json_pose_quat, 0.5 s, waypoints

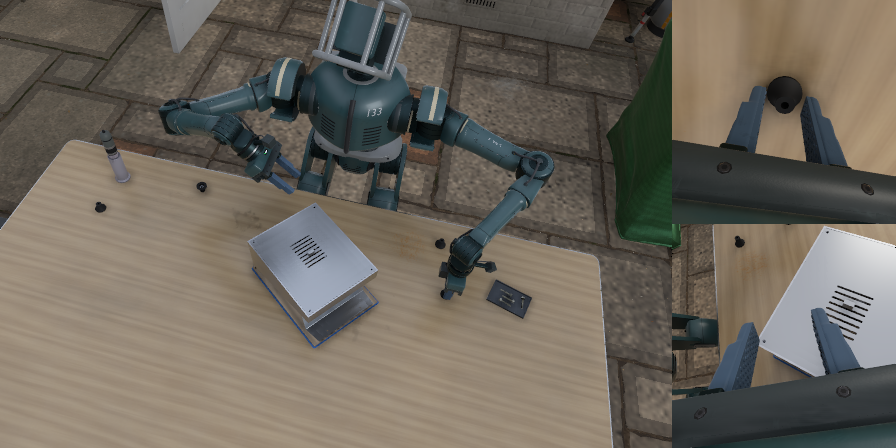R 380 -100 308, 1 76 -65, 100 -1 0, 48. L 422 376 30, 0 0 -100, 100 0 0, 32. Base. Camera 1210 154 1332, -58 -9 -81, -23 97 6
{"right": {"position": [0.380, -0.100, 0.308], "rotation": [0.293, -0.646, -0.638, -0.300], "gripper": 0.048}, "left": {"position": [0.422, 0.376, 0.030], "rotation": [0.001, -0.709, -0.705, 0.000], "gripper": 0.032}, "base": [0.000, 0.000, 0.000]}

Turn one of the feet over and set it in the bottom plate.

{"left": {"rotation": [0.001, -0.709, -0.706, -0.001], "gripper": 0.000}}
